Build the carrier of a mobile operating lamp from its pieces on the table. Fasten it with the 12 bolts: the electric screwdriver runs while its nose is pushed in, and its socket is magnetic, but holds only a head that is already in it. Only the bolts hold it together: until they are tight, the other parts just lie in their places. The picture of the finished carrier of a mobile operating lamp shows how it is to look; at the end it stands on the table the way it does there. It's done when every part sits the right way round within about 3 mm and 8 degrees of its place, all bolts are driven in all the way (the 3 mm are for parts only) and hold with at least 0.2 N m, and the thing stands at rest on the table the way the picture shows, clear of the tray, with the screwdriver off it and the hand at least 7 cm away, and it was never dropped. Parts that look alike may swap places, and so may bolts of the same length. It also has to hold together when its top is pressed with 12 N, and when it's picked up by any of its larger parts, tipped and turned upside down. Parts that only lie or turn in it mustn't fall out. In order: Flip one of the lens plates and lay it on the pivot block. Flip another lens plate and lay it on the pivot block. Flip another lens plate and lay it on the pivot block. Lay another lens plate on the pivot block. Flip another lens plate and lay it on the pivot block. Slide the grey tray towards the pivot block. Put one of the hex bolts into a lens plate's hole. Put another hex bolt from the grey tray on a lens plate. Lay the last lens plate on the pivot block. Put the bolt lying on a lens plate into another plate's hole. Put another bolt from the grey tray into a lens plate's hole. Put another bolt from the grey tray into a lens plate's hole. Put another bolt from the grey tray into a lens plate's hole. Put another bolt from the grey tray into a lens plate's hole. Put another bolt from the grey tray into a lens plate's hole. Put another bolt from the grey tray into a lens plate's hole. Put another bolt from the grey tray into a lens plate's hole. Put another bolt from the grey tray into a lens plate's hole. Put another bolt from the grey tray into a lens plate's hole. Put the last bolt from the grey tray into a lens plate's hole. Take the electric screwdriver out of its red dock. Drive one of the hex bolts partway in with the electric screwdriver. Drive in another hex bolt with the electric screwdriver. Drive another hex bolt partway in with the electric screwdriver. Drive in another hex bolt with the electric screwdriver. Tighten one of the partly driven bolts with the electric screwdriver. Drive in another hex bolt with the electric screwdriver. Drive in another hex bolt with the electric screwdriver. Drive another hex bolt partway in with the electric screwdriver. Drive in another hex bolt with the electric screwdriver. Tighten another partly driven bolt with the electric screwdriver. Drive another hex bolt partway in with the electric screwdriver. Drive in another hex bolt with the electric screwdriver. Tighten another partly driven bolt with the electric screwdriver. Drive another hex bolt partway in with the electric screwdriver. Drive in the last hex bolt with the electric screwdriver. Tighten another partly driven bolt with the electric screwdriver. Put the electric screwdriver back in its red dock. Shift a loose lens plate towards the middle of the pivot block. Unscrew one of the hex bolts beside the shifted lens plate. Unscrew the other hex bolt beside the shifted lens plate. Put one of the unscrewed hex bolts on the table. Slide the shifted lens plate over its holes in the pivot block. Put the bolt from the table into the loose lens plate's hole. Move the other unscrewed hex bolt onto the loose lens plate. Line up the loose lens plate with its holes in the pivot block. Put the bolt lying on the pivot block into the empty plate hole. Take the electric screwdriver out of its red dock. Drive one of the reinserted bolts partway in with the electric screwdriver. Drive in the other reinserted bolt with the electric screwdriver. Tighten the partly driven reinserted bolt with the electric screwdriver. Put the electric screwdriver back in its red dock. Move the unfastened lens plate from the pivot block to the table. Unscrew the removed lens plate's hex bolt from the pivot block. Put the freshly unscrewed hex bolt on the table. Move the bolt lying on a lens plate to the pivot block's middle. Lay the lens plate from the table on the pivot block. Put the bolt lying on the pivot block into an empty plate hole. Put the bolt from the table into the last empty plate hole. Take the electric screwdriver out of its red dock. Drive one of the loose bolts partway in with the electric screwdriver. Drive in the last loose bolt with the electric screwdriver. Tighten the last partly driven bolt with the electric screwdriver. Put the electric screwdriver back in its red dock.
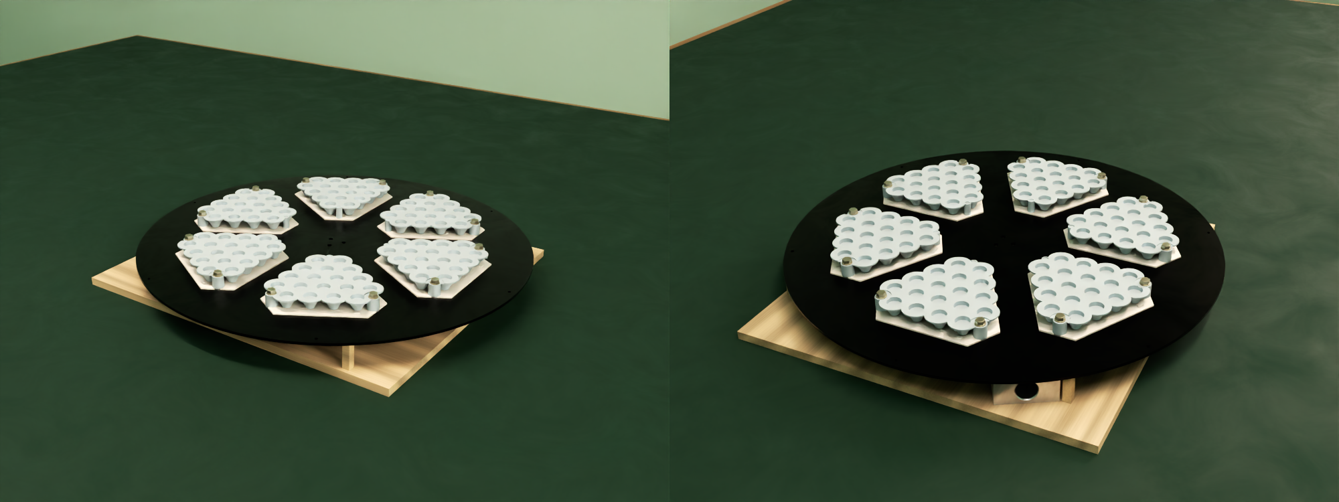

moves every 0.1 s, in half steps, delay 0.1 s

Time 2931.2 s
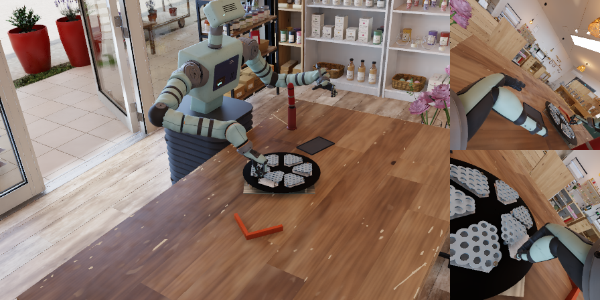C529 R518741630501600499588499453000t512536605i514542605m506536562e426679649 L607717768439503421421490561081t513510603i518412605m504410606e552729853

Ri502491497m500500497
Rt501501500i499500500
Ri499502501m500500499
Rm500500501
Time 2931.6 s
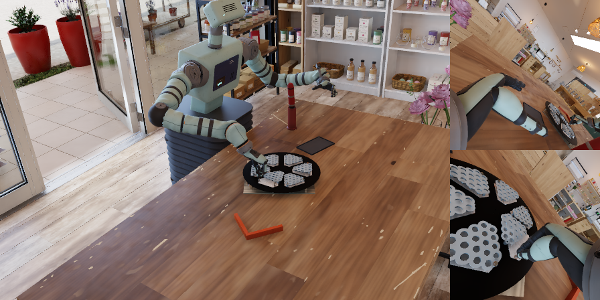C529 R518741630501600499588499453000t511536605i515542605m506537559e426679649 L607717768439503421421490561081t513510603i518412605m504410606e552729853

Rt502506498i500495498
hold
Rt502503499i500499500
Rt502502500i500502501m500500501
